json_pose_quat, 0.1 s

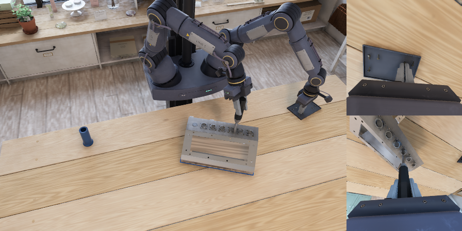R 531 47 263, 33 17 -93, -47 88 0, 28. L 418 469 15, 0 0 -100, 39 -92 0, 2. Base. Camera 1204 -411 1092, -64 17 -75, 27 96 -1
{"right": {"position": [0.531, 0.047, 0.263], "rotation": [0.183, -0.238, 0.953, 0.045], "gripper": 0.028}, "left": {"position": [0.418, 0.469, 0.015], "rotation": [0.000, 0.980, 0.200, 0.000], "gripper": 0.002}, "base": [0.000, 0.000, 0.000]}

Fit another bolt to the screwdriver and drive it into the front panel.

{"right": {"position": [0.531, 0.047, 0.258], "gripper": 0.000}, "left": {"position": [0.419, 0.469, 0.015], "rotation": [0.000, 0.980, 0.200, 0.001], "gripper": 0.000}}
